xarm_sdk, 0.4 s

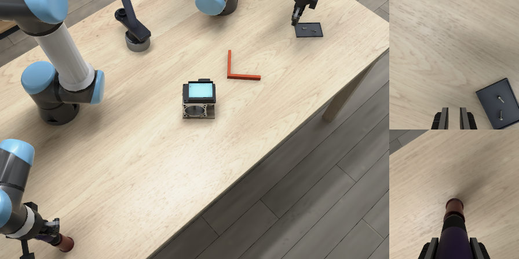R 509 -668 185, 0 1 -100, -50 -87 -1, 35. L 416 472 144, 1 1 -100, -41 91 0, 13. Camera 916 -481 1163, -34 30 -89, 66 75 0
right.set_servo_cartesian([509.0, -668.0, 185.1, -179.2, 0.3, -30.0])
right.set_gripper_position(353)
left.set_servo_cartesian([416.4, 472.2, 144.3, 179.8, 0.8, -156.1])
left.set_gripper_position(131)

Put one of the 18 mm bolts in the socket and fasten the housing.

right.set_servo_cartesian([509.0, -667.8, 184.9, -179.2, 0.3, -30.0])
right.set_gripper_position(233)
left.set_servo_cartesian([411.8, 555.2, 108.6, 179.7, 0.5, -125.5])
